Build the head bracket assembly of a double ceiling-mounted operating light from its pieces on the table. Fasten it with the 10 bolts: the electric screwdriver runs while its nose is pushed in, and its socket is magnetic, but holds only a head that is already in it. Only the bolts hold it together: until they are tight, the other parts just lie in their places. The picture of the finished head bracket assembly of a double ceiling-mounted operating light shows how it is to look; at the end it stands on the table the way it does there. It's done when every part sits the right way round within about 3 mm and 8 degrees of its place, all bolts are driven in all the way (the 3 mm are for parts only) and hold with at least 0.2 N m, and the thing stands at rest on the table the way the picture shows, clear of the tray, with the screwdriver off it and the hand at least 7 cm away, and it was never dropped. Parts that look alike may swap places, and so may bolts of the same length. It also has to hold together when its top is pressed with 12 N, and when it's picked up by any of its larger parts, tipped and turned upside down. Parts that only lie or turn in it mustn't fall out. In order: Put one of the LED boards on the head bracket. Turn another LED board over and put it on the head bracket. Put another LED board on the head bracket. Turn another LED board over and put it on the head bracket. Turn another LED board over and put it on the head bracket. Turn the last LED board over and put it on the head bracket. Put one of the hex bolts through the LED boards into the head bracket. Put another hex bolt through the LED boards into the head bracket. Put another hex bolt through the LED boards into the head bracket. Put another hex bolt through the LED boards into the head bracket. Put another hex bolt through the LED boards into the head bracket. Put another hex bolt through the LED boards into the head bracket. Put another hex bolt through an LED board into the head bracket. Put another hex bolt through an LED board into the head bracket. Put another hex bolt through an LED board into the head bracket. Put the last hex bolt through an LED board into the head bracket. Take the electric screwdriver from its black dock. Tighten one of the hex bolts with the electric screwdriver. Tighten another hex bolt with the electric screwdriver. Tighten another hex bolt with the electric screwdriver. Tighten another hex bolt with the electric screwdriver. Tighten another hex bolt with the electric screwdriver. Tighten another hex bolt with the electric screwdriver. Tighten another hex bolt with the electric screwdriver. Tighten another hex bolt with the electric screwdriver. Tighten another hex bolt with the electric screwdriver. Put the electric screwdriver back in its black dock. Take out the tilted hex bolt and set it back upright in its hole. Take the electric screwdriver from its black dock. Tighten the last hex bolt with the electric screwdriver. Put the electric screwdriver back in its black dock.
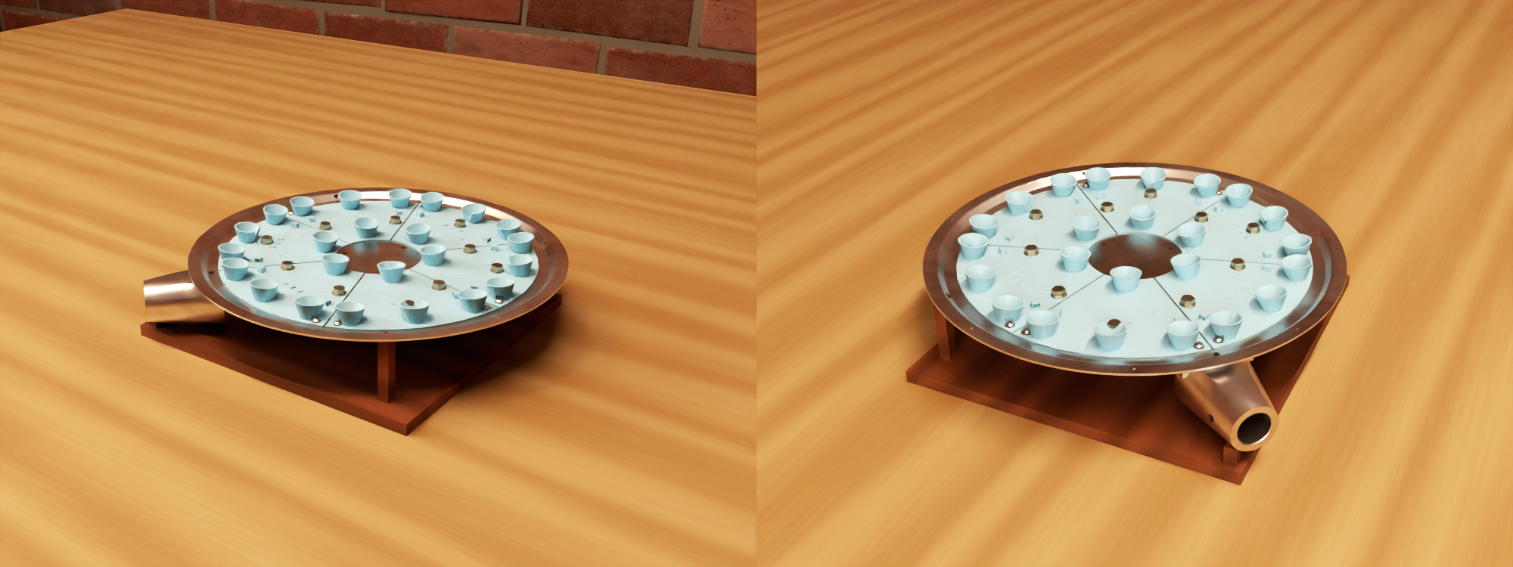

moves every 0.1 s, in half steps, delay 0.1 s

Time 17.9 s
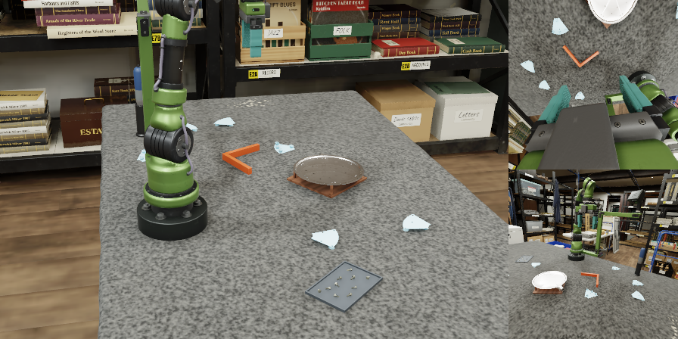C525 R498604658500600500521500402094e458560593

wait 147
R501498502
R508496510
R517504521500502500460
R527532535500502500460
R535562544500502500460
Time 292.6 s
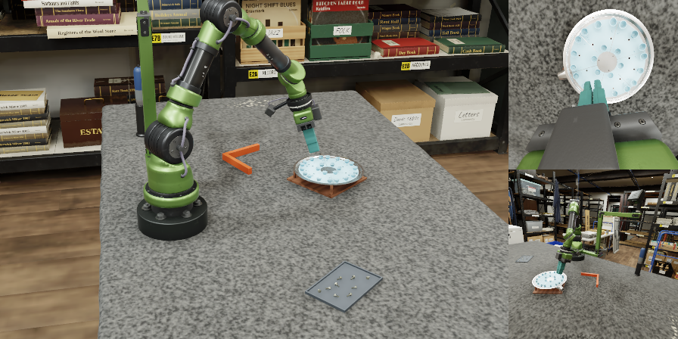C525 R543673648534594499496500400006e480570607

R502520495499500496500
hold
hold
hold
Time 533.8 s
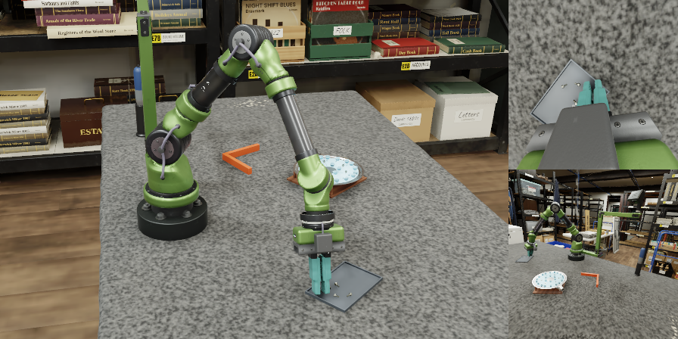C525 R534689509506593464401499483007e498577569

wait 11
R500498500
R500486500
R504472505500498500500
R514460520500494500500e483482528
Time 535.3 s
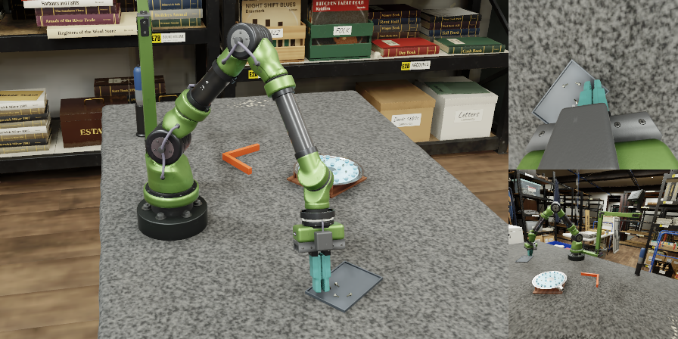C525 R534686509506593464401500483006e497576569

R528454538500490500500
R542456563500488500500
R550462577500484500500
R551470585500482500500
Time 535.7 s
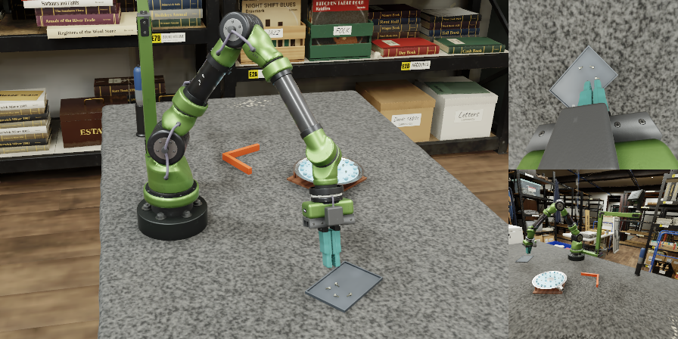C525 R541677519509593464403500475006e493572576

R547478591500482500500
R545484592500480500500
R541488593500480500500
R538490597500482500500
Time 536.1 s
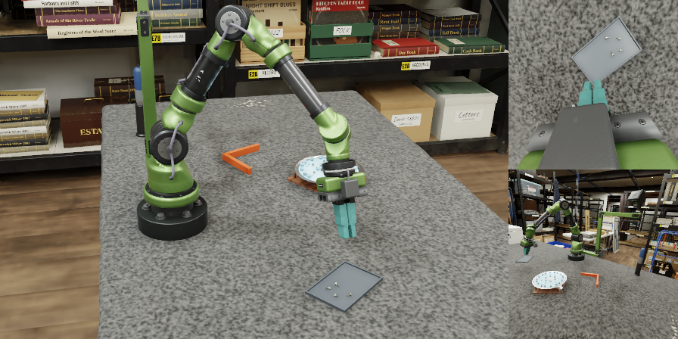C525 R551672539514593465408500461006e490570585

R533492599500482500500
R528494599500482500500
R526494599500480500500
R519496602502480499500
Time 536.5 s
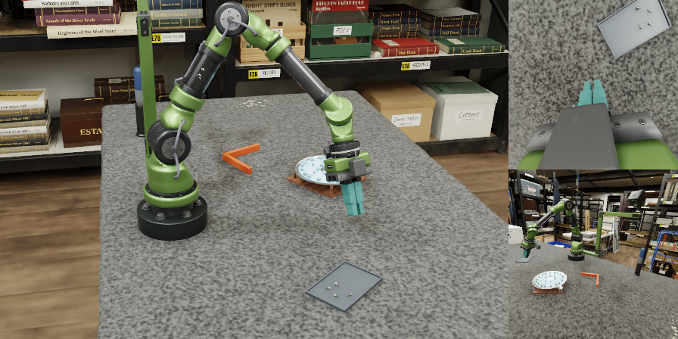C525 R558671560519593467414499449006e488570593

R512496605502482499500
R507496605500482500500
R505496604500482500500
R500498603500482500500
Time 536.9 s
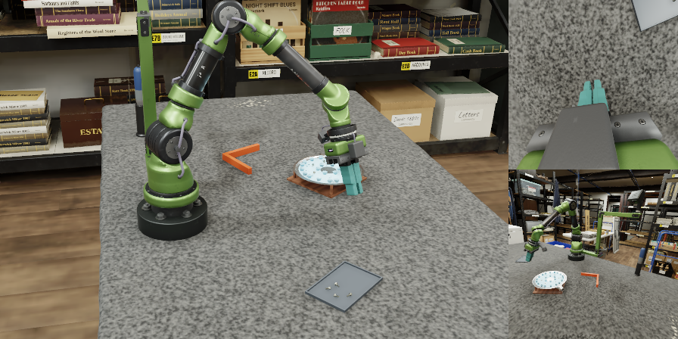C525 R561670583523593471422500437006e485570599

R496496605501482502500
R490496605501482502500
R483496604500482500500
R482498602502482499500
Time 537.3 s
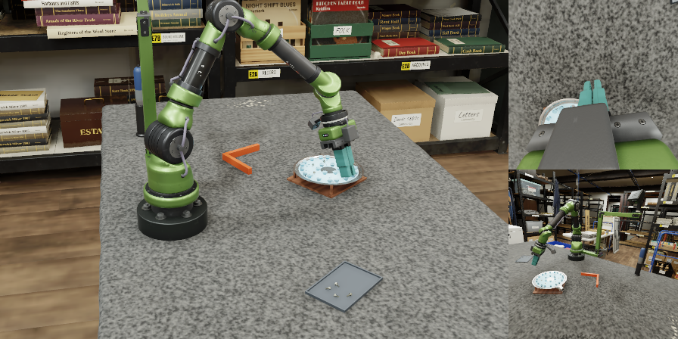C525 R559669606526593474431499427006e483570605

R482500602502482499500
R475500600500482500500
R468500599500482500500e489504522
R464500598500482500500
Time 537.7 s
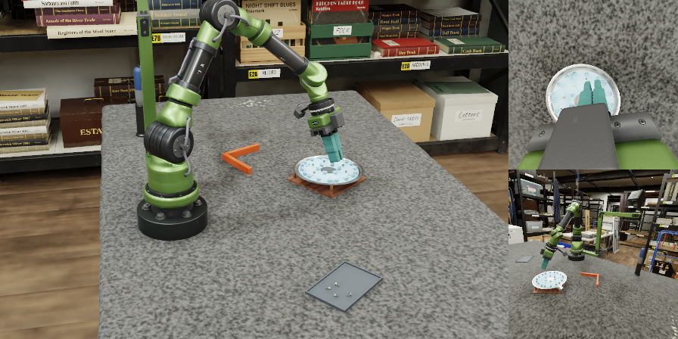C525 R554668628530593478442500418006e480571612

R461500597500482500500
R455502598501482502500
R451504593503482501500
R447502590502482499500
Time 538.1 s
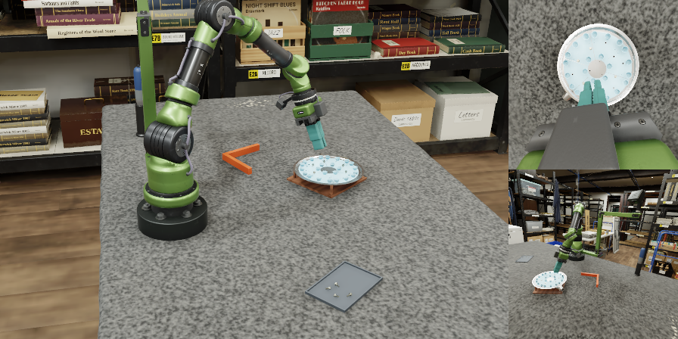C525 R545669649532593482454499411006e477573617

R445502589500482500500
R440506586500482500500
R438508583500482500500e488512524
R436510582500482500500e497514520
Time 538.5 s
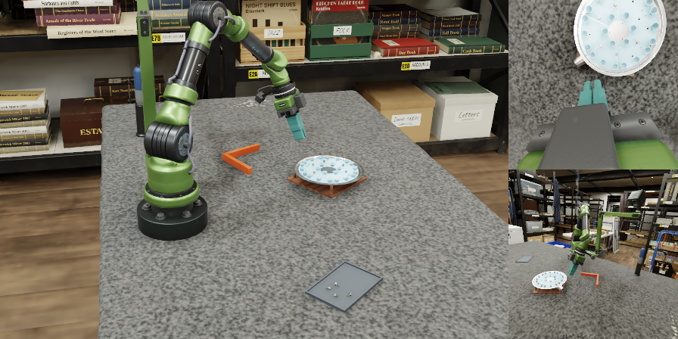C525 R533670668535593487466500406006e472574623

R436514577500484500500e502516521
R433518574500484500500e503518523
R428526567501484502500e501520525
R430534558501484502500e501522525
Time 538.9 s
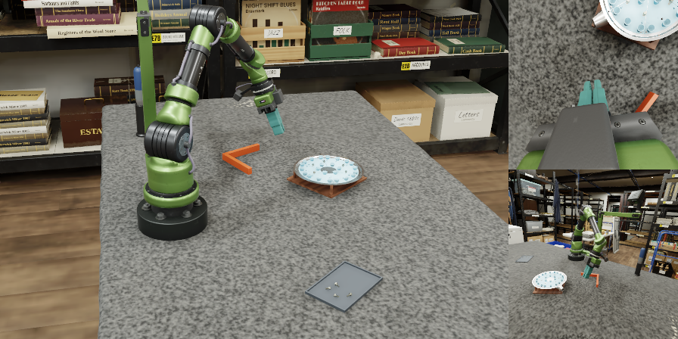C525 R518673685536593491478499402006e472578628

R442540544502486499500e507524523
R464538527502492499500
R482530514
R493516505
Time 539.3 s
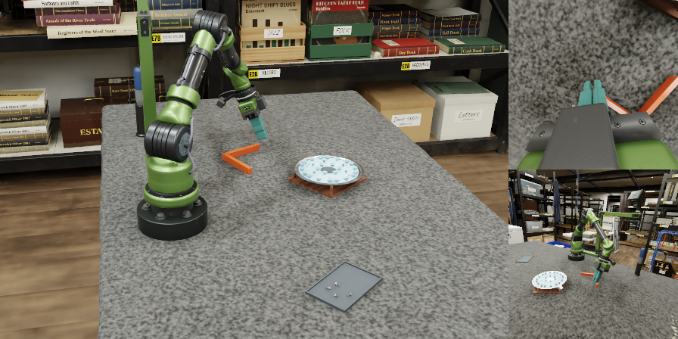C525 R508681693537593495486500401006e473583633

R500504500500498500500
hold
hold
R500500500
hold
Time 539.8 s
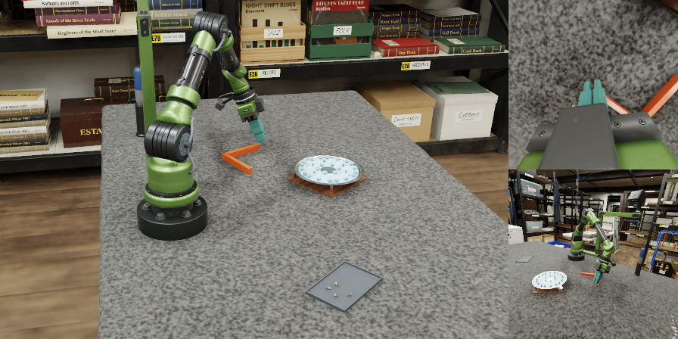C525 R507682693537593495487500401006e473584634

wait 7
R500506500499502503500
R502512499500502504500
R502512499
R500508500501500502500
hold
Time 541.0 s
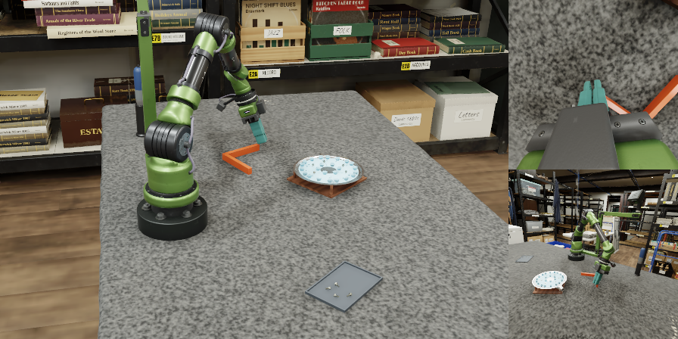C525 R507684693535594494486499401006e474585635

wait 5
R499502498500500500504
hold
hold
R500502500
hold
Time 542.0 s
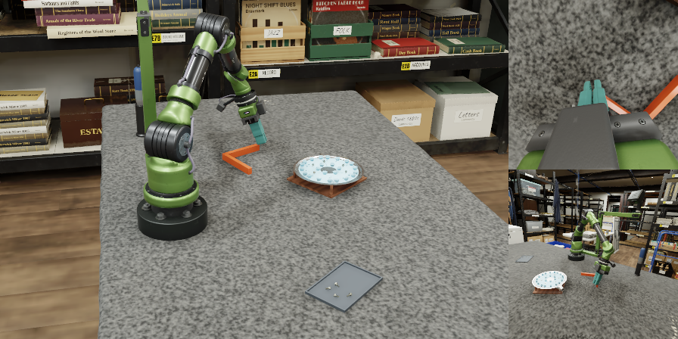C525 R507684693534594495486500401006e474585635

hold
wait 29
R500494500501500502500
R500488500500500506503
R502490499502500516500
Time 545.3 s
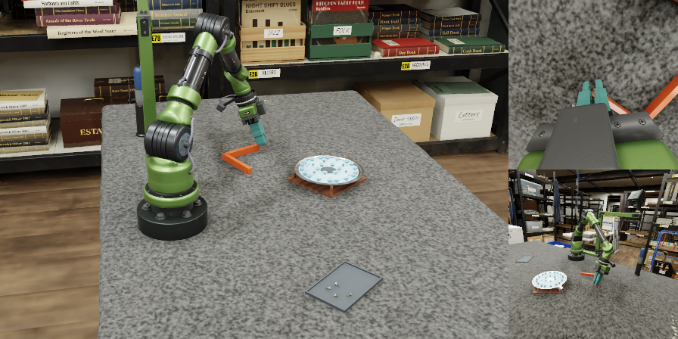C525 R507684693534594495486500401010e474584635

R504496499504500526500
R502500499504500533500
R502502499505500535500
R502502499506500536500
